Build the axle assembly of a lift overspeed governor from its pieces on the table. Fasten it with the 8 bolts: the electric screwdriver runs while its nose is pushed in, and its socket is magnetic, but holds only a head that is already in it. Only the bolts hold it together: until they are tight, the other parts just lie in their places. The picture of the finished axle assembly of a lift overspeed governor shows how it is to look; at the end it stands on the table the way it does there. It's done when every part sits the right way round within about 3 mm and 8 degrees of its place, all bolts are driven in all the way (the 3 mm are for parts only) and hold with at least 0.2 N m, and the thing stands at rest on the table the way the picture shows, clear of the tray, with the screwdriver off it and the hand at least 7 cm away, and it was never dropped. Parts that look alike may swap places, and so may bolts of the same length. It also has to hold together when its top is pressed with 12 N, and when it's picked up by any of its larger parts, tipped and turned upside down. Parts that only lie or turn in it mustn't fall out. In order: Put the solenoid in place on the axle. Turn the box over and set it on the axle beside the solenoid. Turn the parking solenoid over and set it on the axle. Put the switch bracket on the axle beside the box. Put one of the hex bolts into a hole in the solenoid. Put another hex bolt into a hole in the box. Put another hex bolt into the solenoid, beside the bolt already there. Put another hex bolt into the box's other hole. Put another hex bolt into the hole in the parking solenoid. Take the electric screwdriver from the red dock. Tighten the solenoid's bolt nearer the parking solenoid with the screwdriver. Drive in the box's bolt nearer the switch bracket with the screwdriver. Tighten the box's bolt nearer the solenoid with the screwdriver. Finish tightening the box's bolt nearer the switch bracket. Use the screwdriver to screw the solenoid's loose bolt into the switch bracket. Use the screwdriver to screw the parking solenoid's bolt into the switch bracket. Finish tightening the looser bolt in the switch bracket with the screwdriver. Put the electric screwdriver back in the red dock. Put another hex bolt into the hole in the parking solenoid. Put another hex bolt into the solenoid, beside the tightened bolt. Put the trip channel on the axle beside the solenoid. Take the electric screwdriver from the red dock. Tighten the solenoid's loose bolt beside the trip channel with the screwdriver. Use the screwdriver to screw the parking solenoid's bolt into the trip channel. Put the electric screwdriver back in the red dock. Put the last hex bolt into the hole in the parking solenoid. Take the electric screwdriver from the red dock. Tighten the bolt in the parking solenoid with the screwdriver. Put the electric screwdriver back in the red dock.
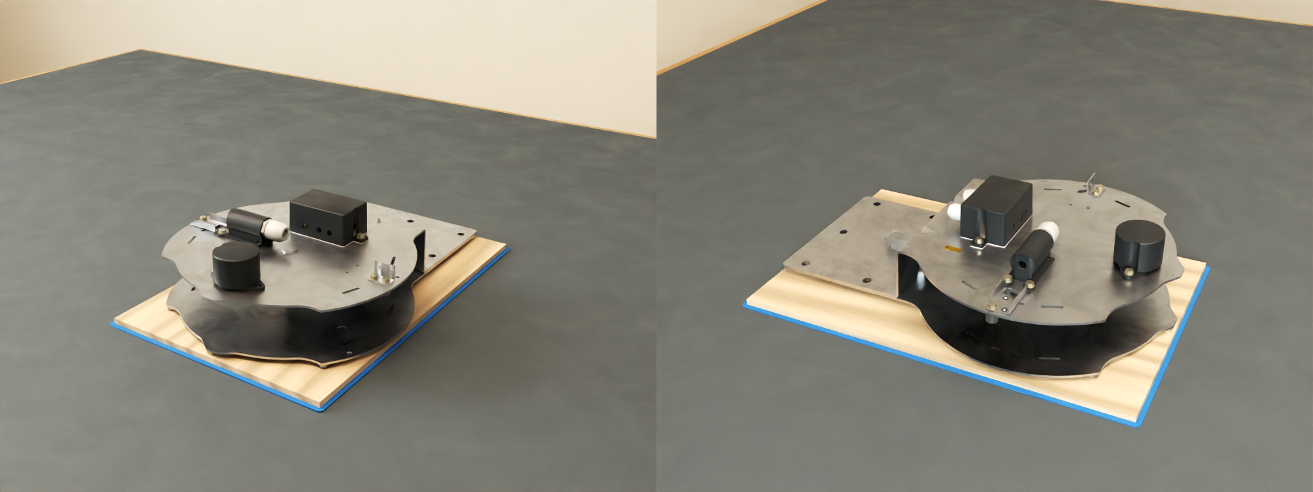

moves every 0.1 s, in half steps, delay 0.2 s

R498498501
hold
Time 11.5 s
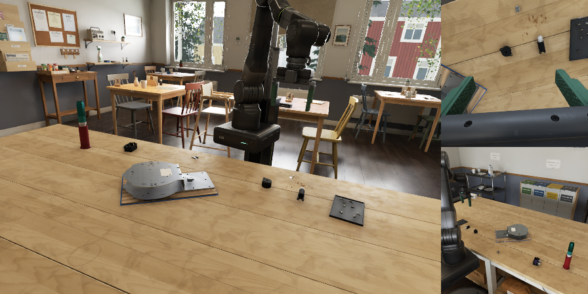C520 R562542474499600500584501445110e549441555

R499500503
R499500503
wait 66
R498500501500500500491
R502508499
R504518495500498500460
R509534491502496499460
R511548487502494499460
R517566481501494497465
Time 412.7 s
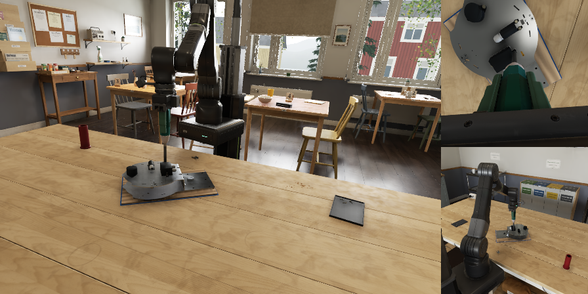C520 R457566470499600500516500599031e483455542

hold
hold
hold
hold
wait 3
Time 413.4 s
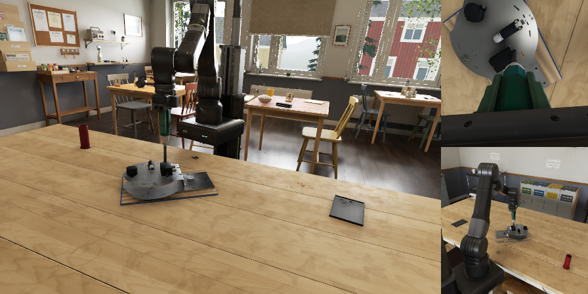C520 R457567470499600501516500599031e483455542

hold
hold
hold
hold
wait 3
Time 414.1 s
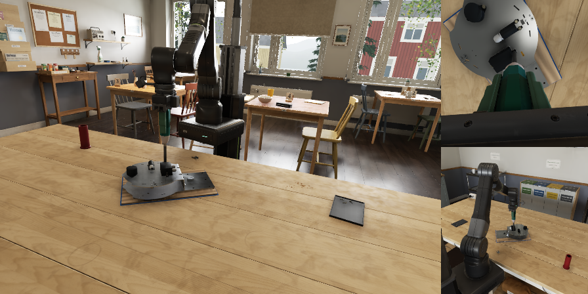C520 R457567470499600501516500599031e483455542

hold
hold
hold
hold
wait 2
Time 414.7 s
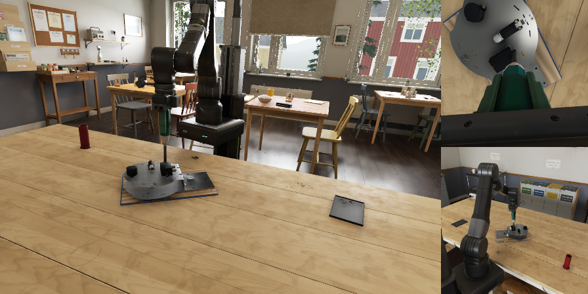C520 R457567470499600501516500599031e483455542

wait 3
R499500503
R499498503
R499496503
hold
hold
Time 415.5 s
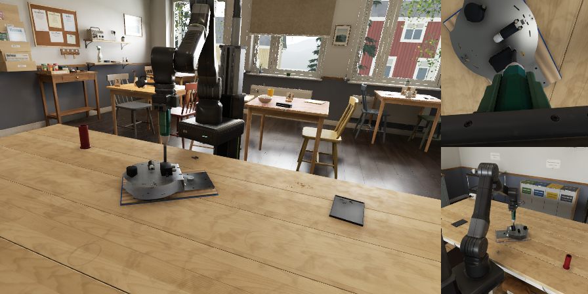C520 R457566470499600501516499599031e483455542

R500496504
hold
R499498503
R499500503
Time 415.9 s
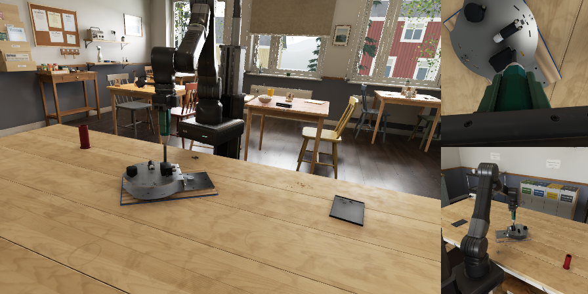C520 R457566470499600501516500599031e483455543

R499502503
hold
R499504503
hold
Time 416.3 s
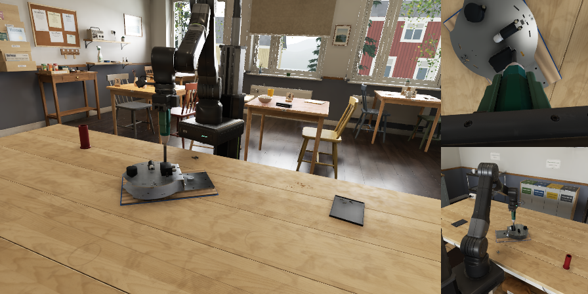C520 R457566470499600500516500599031e483455543

hold
hold
hold
hold
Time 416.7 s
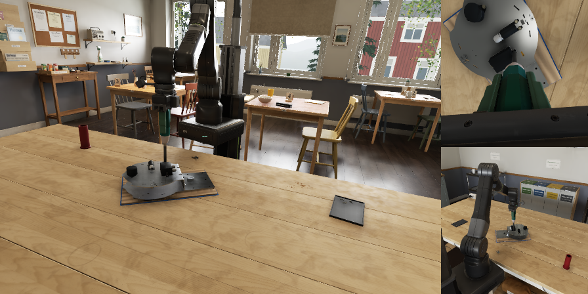C520 R457567470499600500516500599031e483455542

hold
hold
hold
hold
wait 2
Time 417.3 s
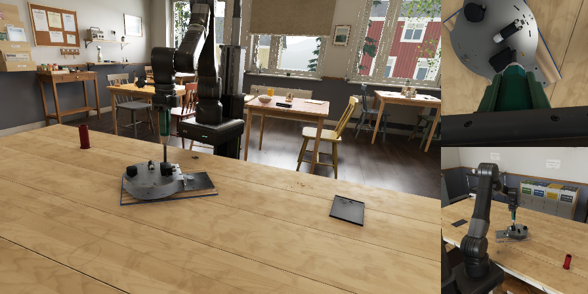C520 R457567470499600500516500599031e483455542

hold
hold
hold
hold
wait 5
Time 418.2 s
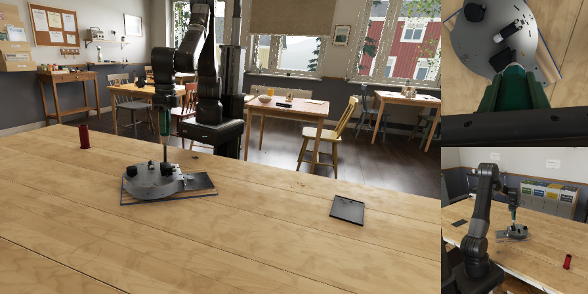C520 R457567470499600500516500599031e483455542

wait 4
R499500503
R499498503
R501496502
hold
R499496503
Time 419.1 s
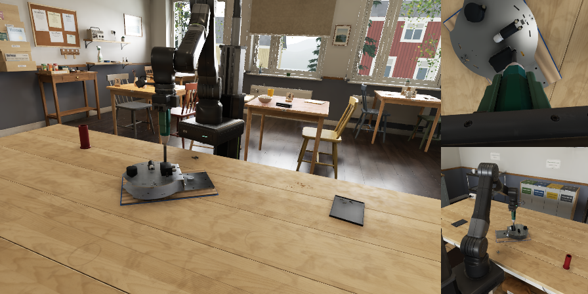C520 R457566470499600501516500599031e483455542

hold
R498496505
hold
R500498504
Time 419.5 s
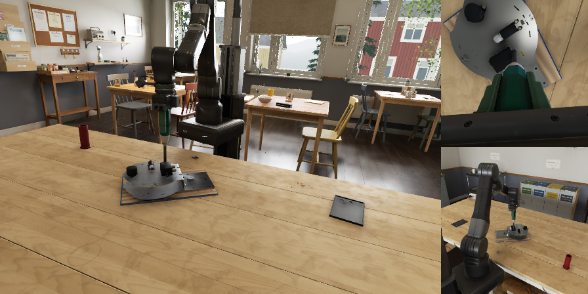C520 R457566470499600501516499599031e483455542

R499500503
R499502503
R499504503
hold
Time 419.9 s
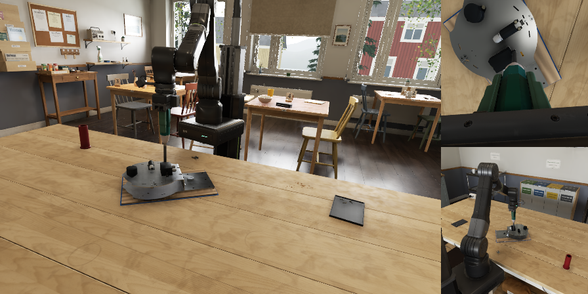C520 R457566470499600501516500599031e483455543

R499504503
hold
hold
hold
hold
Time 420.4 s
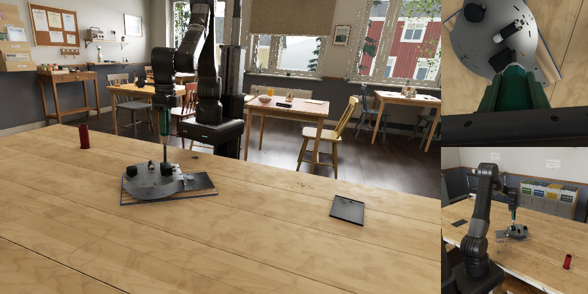C520 R457567470499600500516500599031e483455542

hold
hold
hold
hold
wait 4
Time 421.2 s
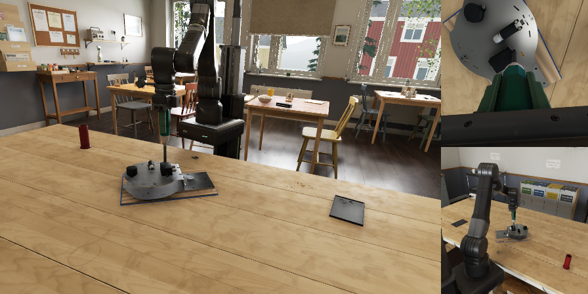C520 R457567470499600500516500599031e483455542

hold
hold
hold
hold
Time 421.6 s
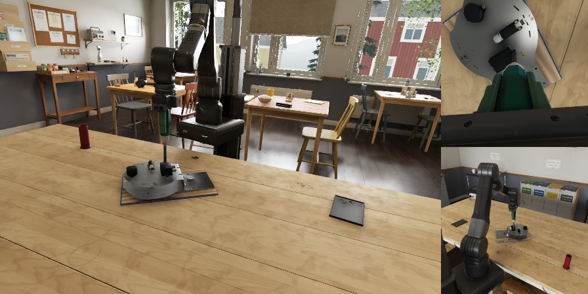C520 R457567470499600500516500599031e483455542

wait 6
R499500503
R499498503
R499498503
R499498503
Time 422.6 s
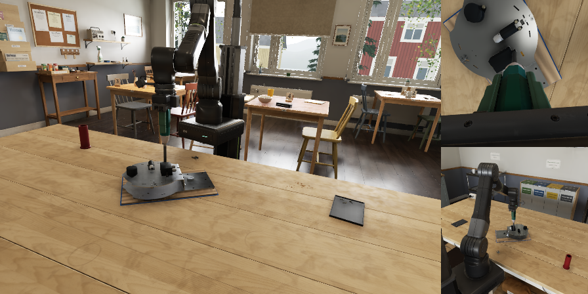C520 R457566470499600500516500599031e483455542

R499496503
hold
R500496504
R500498504
hold
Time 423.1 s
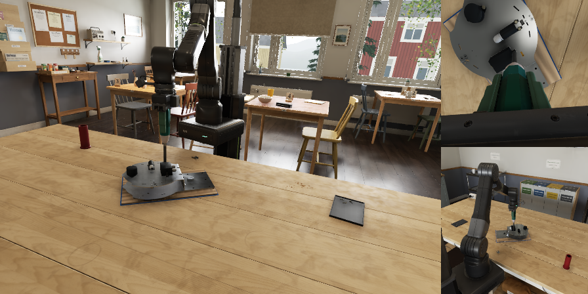C520 R457566470499600501516499599031e483455542

R499500503
R499502503
R499504503
hold
